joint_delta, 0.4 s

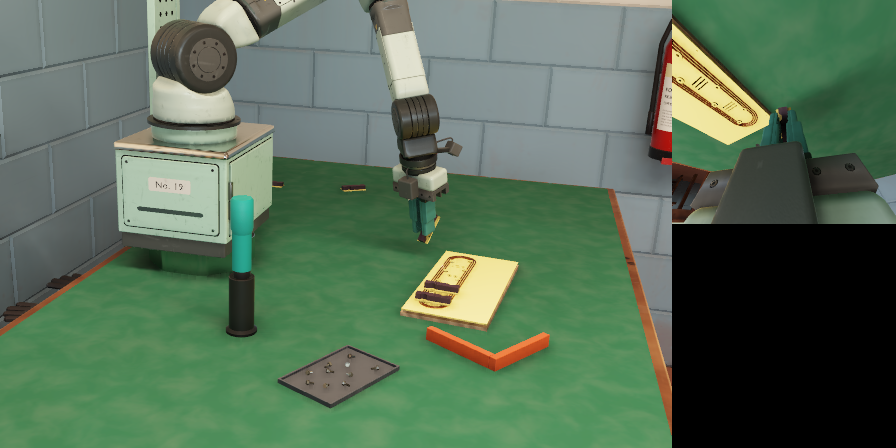R joints -49 57 -38 122 97 39 54, 398 132 68, 11 21 -97, -87 49 1, 12. Camera 577 -1385 552, -21 93 -31, 97 24 4

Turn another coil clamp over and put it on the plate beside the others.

R457567408393220557990496
